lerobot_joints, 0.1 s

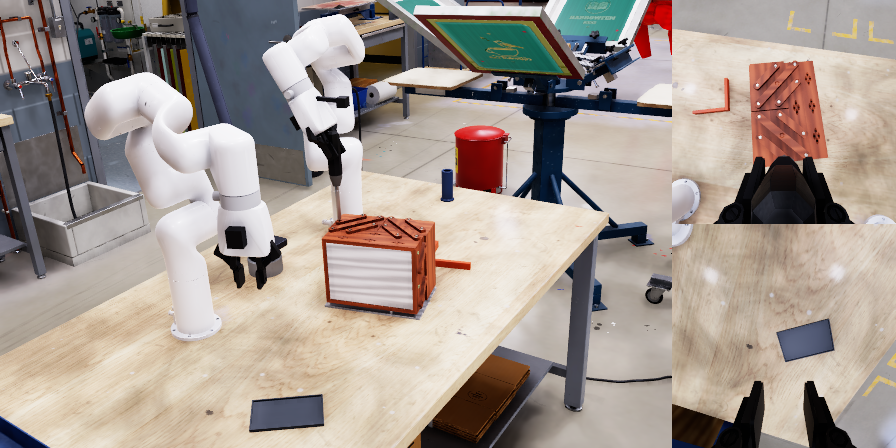R joints 0 -24 -17 129 -7 74 -127, 399 -450 290, 0 0 -100, 91 41 0, 34. L joints 48 -27 20 119 -21 80 -101, 265 13 400, 50 9 -86, 16 -99 -1, 32. Camera 1299 -1315 907, -57 73 -39, 80 59 -7
{"right_j1.pos": 0.3, "right_j2.pos": -24.0, "right_j3.pos": -16.6, "right_j4.pos": 129.0, "right_j5.pos": -7.0, "right_j6.pos": 74.3, "right_j7.pos": -126.9, "right_grip.pos": 39, "left_j1.pos": 48.4, "left_j2.pos": -26.8, "left_j3.pos": 20.4, "left_j4.pos": 119.2, "left_j5.pos": -21.4, "left_j6.pos": 79.8, "left_j7.pos": -100.7, "left_grip.pos": 36}

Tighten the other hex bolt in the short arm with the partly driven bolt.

{"right_j1.pos": 0.3, "right_j2.pos": -24.0, "right_j3.pos": -16.6, "right_j4.pos": 129.0, "right_j5.pos": -7.0, "right_j6.pos": 74.3, "right_j7.pos": -126.9, "right_grip.pos": 39, "left_j1.pos": 48.5, "left_j2.pos": -27.0, "left_j3.pos": 20.3, "left_j4.pos": 119.4, "left_j5.pos": -21.4, "left_j6.pos": 79.7, "left_j7.pos": -100.8, "left_grip.pos": 0}
